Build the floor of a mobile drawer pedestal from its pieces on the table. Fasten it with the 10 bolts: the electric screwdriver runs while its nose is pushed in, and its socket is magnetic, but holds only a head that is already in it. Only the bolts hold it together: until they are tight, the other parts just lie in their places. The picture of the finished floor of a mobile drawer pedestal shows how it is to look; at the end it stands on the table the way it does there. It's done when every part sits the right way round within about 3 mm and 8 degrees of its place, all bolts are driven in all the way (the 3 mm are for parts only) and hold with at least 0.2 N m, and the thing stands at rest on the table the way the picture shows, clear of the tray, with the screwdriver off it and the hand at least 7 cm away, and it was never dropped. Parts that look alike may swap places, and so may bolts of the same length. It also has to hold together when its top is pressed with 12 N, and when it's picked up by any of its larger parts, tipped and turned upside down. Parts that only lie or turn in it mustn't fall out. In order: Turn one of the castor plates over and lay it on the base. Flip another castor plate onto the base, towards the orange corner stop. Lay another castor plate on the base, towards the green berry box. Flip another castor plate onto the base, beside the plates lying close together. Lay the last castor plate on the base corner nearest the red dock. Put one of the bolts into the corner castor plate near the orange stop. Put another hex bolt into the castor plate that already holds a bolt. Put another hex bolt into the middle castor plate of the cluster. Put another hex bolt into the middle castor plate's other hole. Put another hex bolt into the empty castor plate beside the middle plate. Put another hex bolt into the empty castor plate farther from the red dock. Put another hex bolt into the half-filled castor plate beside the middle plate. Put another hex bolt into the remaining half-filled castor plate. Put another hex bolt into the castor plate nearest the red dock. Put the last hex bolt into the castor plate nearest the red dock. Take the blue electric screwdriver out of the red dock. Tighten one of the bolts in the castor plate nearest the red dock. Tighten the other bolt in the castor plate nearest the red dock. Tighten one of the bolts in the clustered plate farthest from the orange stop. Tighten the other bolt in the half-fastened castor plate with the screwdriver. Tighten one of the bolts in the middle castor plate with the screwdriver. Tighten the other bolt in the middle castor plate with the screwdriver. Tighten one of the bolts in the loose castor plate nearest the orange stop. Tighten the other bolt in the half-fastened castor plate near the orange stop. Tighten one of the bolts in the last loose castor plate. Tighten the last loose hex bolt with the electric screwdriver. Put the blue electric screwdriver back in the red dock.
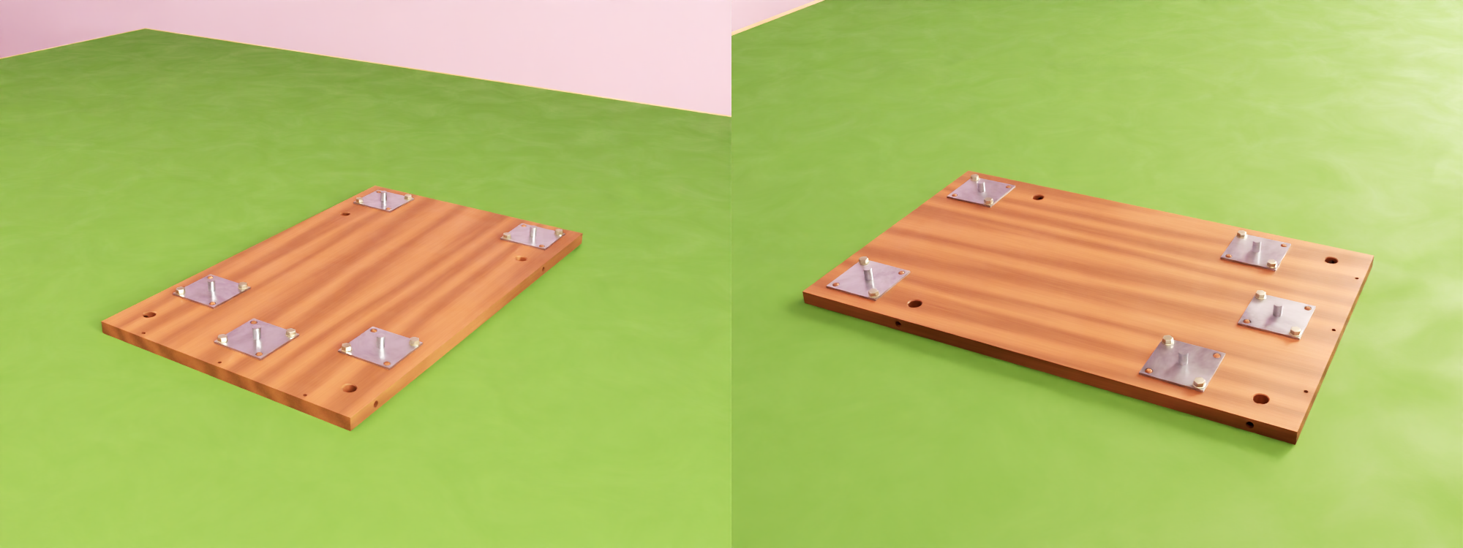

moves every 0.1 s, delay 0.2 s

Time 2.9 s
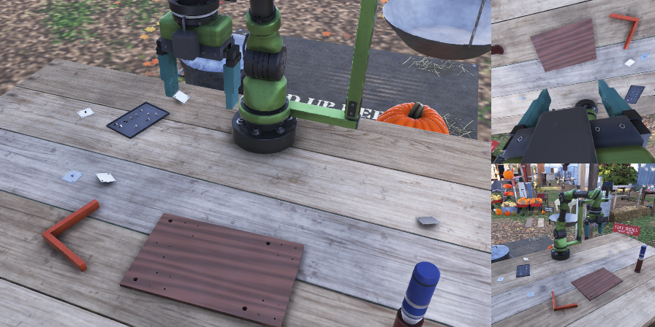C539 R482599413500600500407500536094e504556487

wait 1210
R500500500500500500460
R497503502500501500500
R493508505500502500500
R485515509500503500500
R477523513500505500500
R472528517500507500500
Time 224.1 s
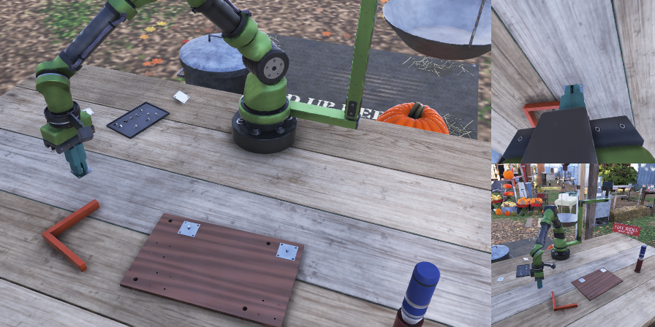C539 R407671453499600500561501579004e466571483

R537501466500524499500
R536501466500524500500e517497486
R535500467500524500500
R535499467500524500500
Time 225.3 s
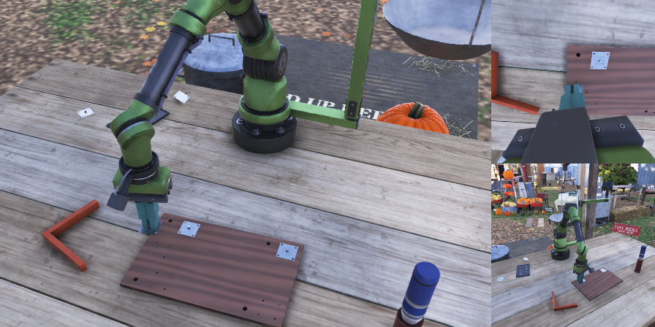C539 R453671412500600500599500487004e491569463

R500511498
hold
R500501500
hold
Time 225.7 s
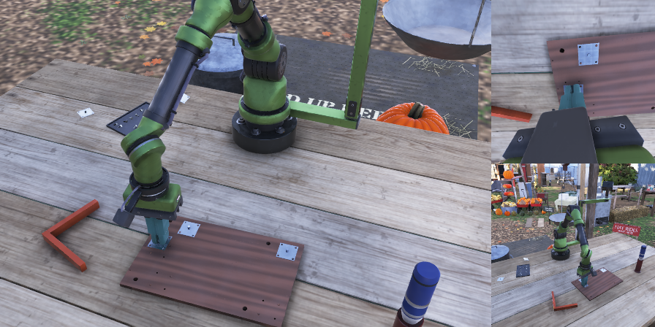C539 R456677409500600500598500480004e491572459

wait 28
R500502500
R500504500
R499507500500501501500
R499508499
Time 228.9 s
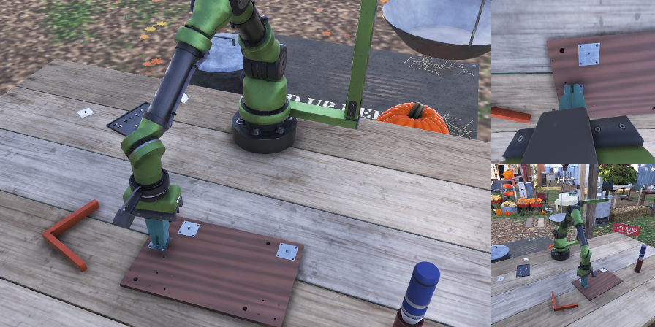C539 R456678408500600500598500480004e491572459

R500507499
R500505499
R500504500
R499503500
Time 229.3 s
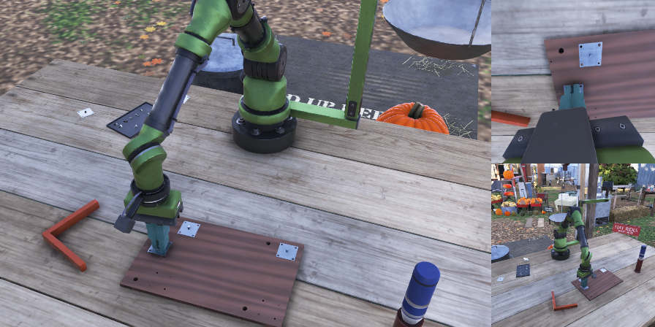C539 R456681408500600500598500479004e491574457

R499502500
hold
R500501500500500499515
R500501500500500500514
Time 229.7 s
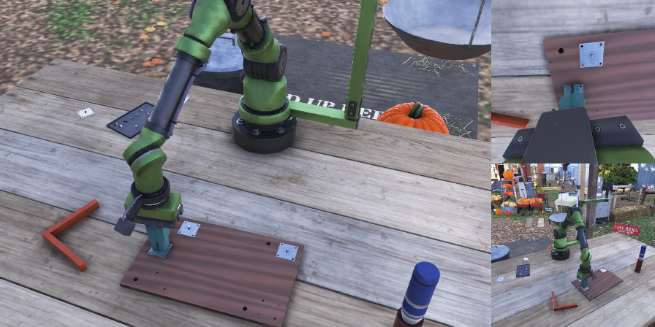C539 R456682408500600500598500479004e491574457

R500500500500500500500
R500500500
hold
hold
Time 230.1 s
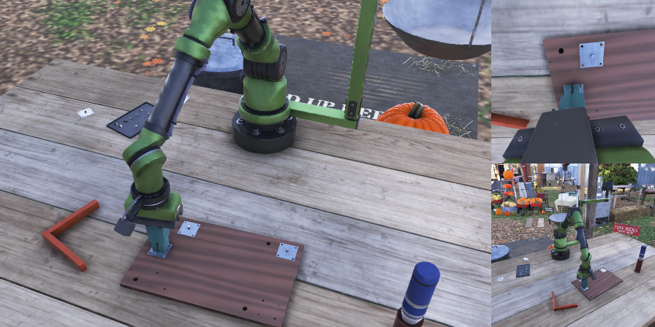C539 R456682408500600500598500479006e490574457

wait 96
R500496500
R500491501
R500483506500502500500
R501476514500506500536e505484519
